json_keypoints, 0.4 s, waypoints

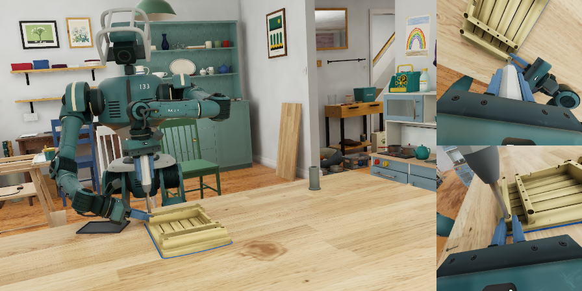R 479 50 30, -21 88 -43, 97 23 0, 13. L 475 57 167, 1 0 -100, 50 -87 0, 30. Base. Camera 1716 162 447, -98 11 -16, 12 99 -8
{"right": {"points": [504.2, -55.6, 81.2, 463.3, 46.4, 30.2, 495.3, 53.9, 30.1]}, "left": {"points": [473.8, 56.0, 286.8, 487.4, 34.8, 166.8, 462.4, 78.3, 166.8]}, "base": [0.0, 0.0, 0.000]}

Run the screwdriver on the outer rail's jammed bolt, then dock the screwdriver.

{"right": {"points": [504.4, -55.1, 81.8, 469.9, 48.3, 30.7, 489.4, 52.8, 30.6]}, "left": {"points": [473.9, 57.0, 281.1, 478.8, 48.1, 161.1, 468.8, 65.4, 161.1]}, "base": [-0.1, 0.2, 0.000]}
